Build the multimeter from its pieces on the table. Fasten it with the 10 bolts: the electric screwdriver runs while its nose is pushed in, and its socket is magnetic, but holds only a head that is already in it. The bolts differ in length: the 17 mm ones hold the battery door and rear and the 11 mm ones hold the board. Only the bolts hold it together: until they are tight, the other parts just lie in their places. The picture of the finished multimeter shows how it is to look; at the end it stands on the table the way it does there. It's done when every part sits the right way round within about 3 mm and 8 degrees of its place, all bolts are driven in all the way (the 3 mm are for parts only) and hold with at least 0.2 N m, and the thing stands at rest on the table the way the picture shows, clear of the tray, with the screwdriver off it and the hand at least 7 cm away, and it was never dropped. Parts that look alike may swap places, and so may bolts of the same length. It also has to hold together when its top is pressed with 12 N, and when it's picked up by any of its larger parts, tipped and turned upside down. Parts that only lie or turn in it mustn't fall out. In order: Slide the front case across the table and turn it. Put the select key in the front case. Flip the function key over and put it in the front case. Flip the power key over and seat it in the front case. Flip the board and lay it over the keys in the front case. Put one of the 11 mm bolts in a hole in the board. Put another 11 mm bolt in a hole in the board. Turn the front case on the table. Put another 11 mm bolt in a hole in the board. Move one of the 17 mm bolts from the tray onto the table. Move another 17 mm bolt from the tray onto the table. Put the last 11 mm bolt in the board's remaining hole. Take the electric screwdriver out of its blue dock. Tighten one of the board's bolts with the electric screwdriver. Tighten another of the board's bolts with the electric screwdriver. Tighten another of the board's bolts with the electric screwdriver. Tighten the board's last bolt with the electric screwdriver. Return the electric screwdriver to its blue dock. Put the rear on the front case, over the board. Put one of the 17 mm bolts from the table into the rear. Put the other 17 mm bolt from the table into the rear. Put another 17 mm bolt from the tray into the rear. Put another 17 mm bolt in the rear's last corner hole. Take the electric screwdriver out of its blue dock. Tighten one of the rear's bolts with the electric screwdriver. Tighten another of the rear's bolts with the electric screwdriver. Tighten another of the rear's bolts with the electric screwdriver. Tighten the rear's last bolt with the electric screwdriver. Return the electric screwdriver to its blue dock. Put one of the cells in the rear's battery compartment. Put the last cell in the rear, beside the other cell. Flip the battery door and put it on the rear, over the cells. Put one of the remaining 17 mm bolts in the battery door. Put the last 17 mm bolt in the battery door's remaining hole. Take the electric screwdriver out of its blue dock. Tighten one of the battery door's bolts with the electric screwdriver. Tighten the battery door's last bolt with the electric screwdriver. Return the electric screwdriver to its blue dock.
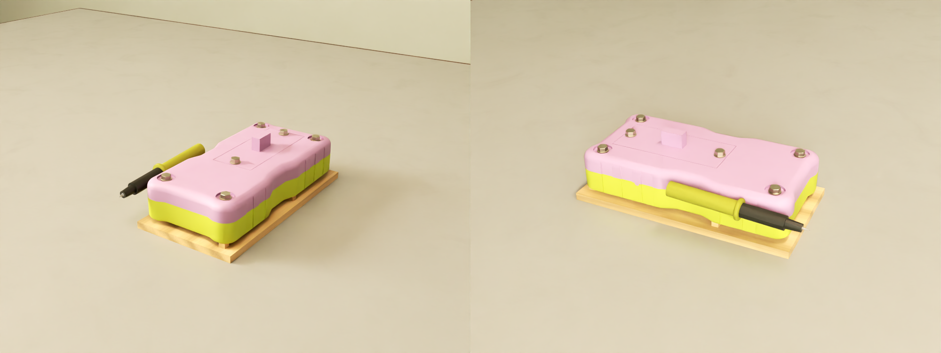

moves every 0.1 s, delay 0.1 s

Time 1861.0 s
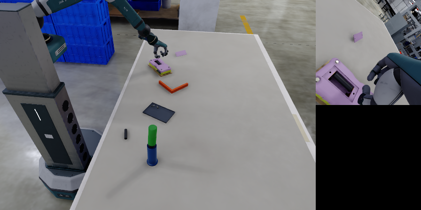C541 R507675571506599490588500548006t518532606i518562608m506543573e424558538

Rm500500501
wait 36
R500500498
R496500486500502501500
R492499472500505502500t500499501i500501500
R489499460500508503500
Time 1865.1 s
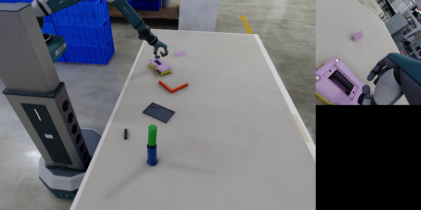C541 R506675569505599490588500547006t518532606i518562608m506543574e424557537

R487500454500509504500t500499500
R486501451500510505500t500499500
R486500450500510505500t500499500i500501500
R486499450500511505500
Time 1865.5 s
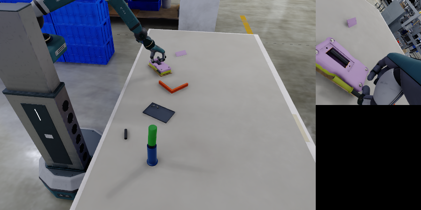C541 R501675551499600491593505536007t518531606i518563608m506543574e424551529

R486500449500511505500t500499500
R487500449500511504500
R487500449500511504500t500499500i500501500
R486499449501512504500t500499500
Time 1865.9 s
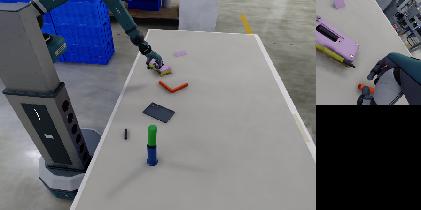C541 R494675531491599492597510521009t518530606i518564608m506543574e423547519

R485500448501512505500t500499500
R486500448501512505500
R487499449501512504500t500499500i500501500
R486499449501513504500
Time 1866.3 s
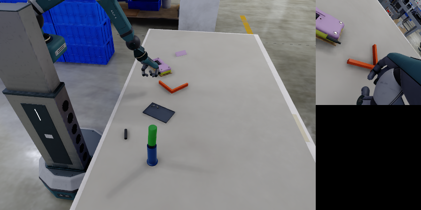C541 R488675511484599496599516504010t518529606i518565608m506543574e422543509

R485500448501513504500t500499500i500501500
R485500447501513504500i499501500
R485500447501513504500t499499500i499501500
R486500448502513504500
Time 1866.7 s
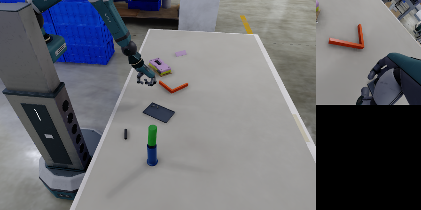C541 R482675493479598501597521488012t518528606i518566608m506543574e419542498

R485500449502513504500t500499500i500501500
R486501451502513504500t500499500
R488500456502511503500
R492500472501507502500
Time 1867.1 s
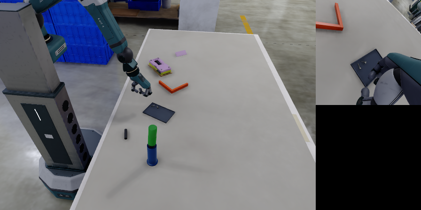C541 R476675471474596509591527469014t517527606i517567608m506543574e417542487

hold
hold
hold
hold
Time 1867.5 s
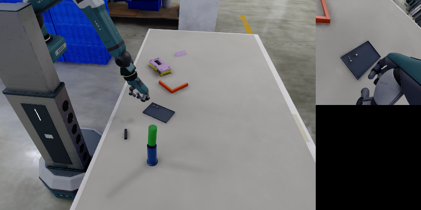C541 R473675464473596512588529463014t517526606i517567608m506543574e416543483

B498500500
B489500500
B476500500
B463500500
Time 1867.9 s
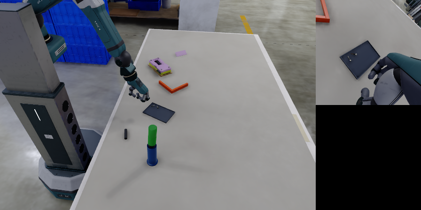C541 R473675463473596511588529463014t517526606i517567608m506543574e415543482

B452500499
R500500499 B443500499
B437500499
B434500500
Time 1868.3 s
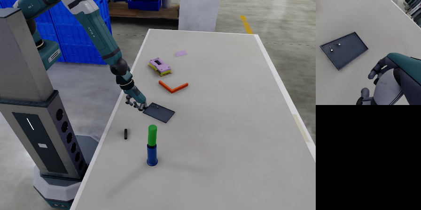C541 R471675447473596511588529463014t517526606i517567608m506543574e413543463

B434500499
B437500499
B444500499
R500500502 B452500500
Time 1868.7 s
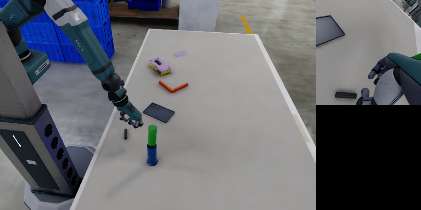C541 R467675416473596512588529463014t517526606i517567608m506543574e409543436

B463500500
B476500500
hold
hold
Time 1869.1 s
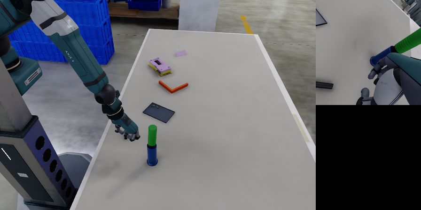C541 R464675400473596512588529463014t517526606i517567608m506543574e407543420

hold
hold
hold
hold
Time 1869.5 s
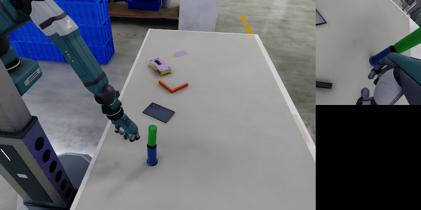C541 R464675400473596512588529463014t517526606i517567608m506543574e407543420

hold
hold
hold
hold
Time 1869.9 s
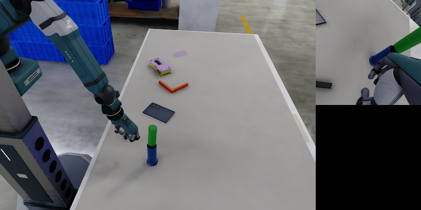C541 R464675400473596512588529463014t517526606i517567608m506543574e407543420

hold
R500504500
R502514500
R503522501
R503525502500499500500
